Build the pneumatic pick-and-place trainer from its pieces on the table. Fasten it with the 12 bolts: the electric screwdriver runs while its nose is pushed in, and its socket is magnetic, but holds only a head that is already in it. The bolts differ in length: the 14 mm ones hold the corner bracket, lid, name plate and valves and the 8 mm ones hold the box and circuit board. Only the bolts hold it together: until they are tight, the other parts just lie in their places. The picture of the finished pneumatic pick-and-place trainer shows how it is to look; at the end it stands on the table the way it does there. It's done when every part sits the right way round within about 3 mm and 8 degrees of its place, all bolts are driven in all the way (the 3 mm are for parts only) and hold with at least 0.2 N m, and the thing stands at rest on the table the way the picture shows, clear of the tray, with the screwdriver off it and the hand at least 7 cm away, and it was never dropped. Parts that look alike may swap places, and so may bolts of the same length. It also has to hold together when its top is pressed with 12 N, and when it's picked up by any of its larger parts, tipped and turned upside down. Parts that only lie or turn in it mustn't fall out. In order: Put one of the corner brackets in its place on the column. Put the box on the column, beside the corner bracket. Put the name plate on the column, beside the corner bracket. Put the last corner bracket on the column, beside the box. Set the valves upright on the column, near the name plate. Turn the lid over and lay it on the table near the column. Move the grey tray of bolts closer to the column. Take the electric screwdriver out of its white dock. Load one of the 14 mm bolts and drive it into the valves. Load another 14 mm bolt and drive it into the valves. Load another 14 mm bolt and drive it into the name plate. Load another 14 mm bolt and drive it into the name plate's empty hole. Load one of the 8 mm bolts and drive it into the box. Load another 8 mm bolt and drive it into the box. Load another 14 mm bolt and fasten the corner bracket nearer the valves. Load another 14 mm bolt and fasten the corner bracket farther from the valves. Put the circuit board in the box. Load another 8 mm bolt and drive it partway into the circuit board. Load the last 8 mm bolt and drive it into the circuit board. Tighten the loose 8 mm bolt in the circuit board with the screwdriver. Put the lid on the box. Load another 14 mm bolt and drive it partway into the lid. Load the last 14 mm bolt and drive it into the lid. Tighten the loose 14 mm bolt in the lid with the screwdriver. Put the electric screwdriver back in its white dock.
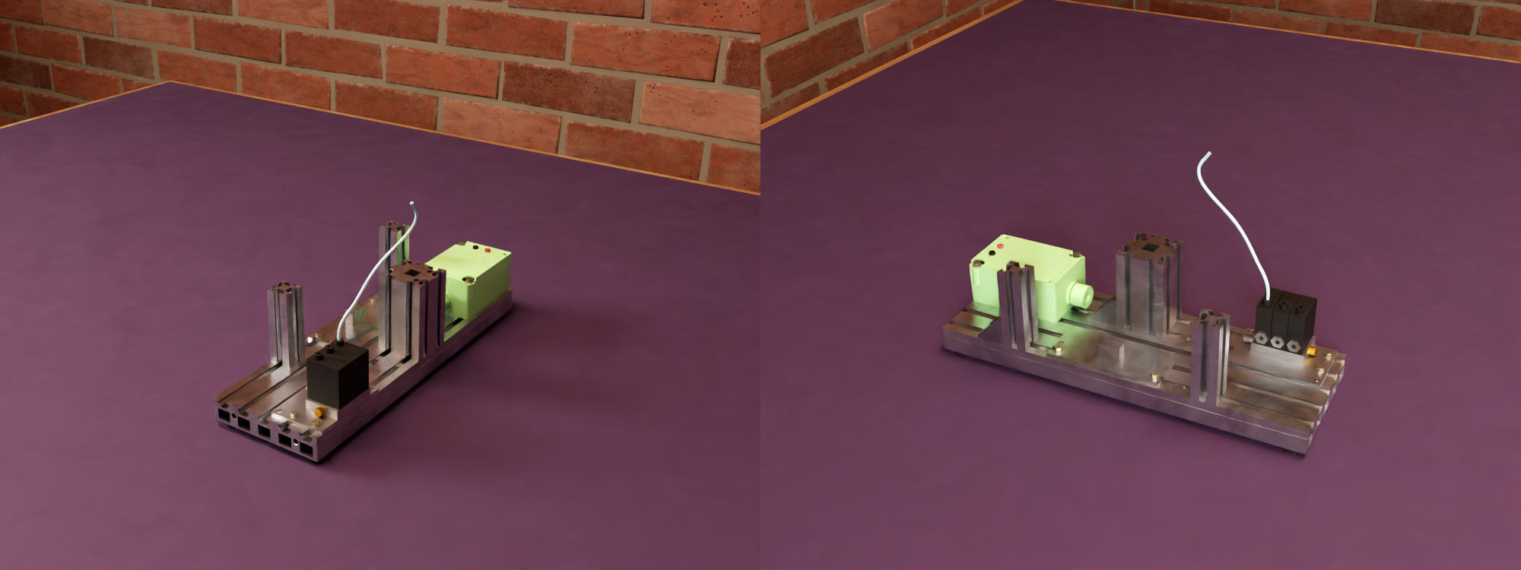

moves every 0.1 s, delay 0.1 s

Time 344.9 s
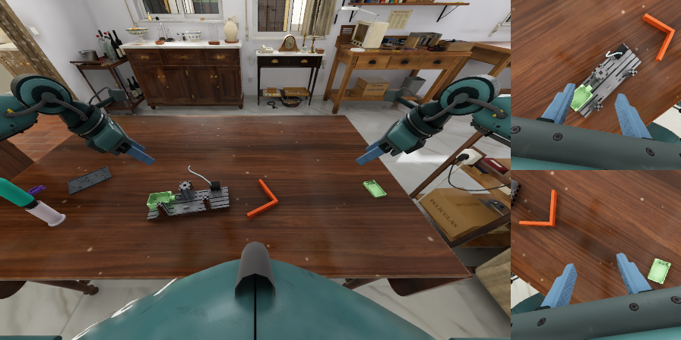C546 R578579341470591529570500572060e630542259 L422579340531590530570499429063e371542258 E500545

L500501500500500500497
hold
hold
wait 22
B502500500
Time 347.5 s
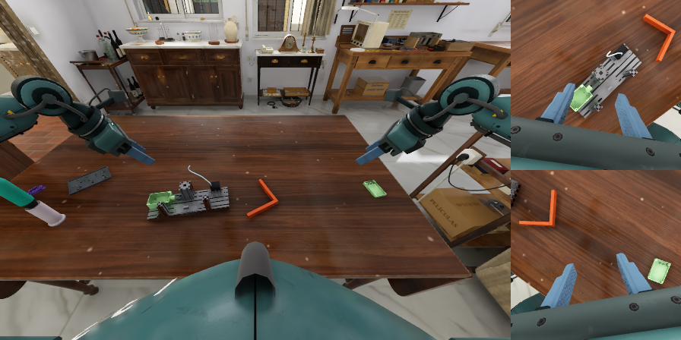C546 R578579341470591529570500572060e630542259 L422579340531590530570499429060e371542258 E500545

B512502500
B525503500
B533504500
B530504500
